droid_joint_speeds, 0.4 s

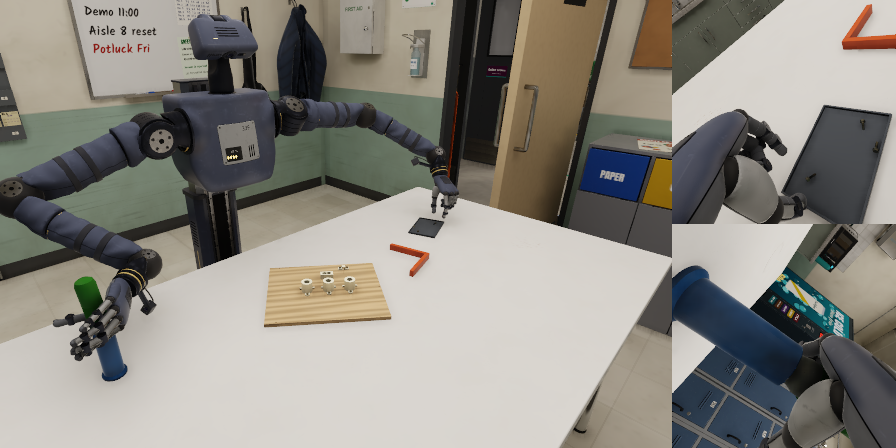R joints -7 76 -35 120 -31 -89 28, 401 -559 125, 6 -100 -8, 100 6 -4, 96, tips 15 -12 123, 21 105 124, 4 106 126, -12 107 122, -29 104 102. L joints 50 85 -81 59 153 -51 -76, 434 619 48, 0 -18 -98, -93 36 -7, 29, tips 15 -16 124, 15 -77 125, 6 -44 74, -10 -40 66, -21 -39 60. Torso joints 661. Camera 1186 -616 624, -66 63 -41, 69 73 0

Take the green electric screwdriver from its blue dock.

[0.00, 0.00, 0.00, 0.00, 0.00, 0.00, 0.00, 1.00, 0.040, 0.163, -0.023, -0.002, -0.170, -0.127, 0.002, -0.168, -0.117, 0.002, -0.168, -0.079, 0.015, -0.141, -0.008, 0.00, 0.00, 0.00, 0.00, 0.00, 0.00, 0.00, 0.69, 0.000, 0.000, 0.000, 0.000, 0.000, 0.000, 0.000, 0.000, 0.000, 0.000, 0.000, 0.000, 0.000, 0.000, 0.000, 0.000]
